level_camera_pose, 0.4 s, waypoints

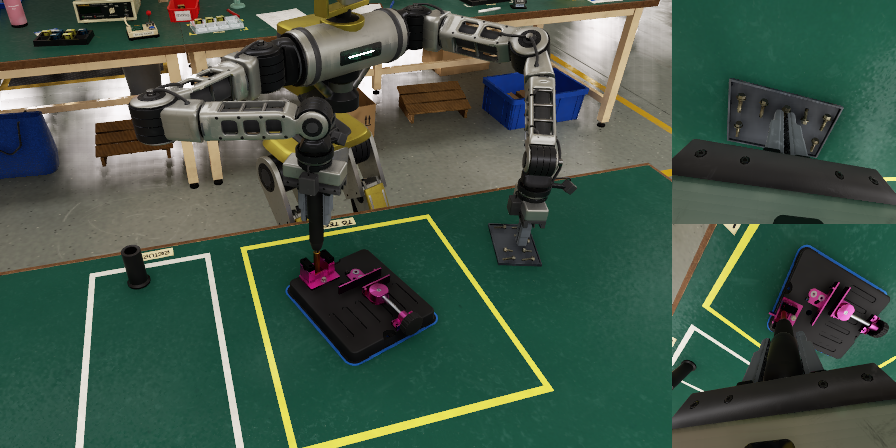R -40 660 913, -1 100 0, 95 1 -31, 34. L 425 821 1043, 0 100 1, -3 1 -100, 4. Base. Camera 841, 0 60 80, 100 0 0
R490665478499600500595501469034 L606705511500600501497501400004 B500500500

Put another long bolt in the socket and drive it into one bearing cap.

R490660478499600501595501469024 L604699510499600493520494402000
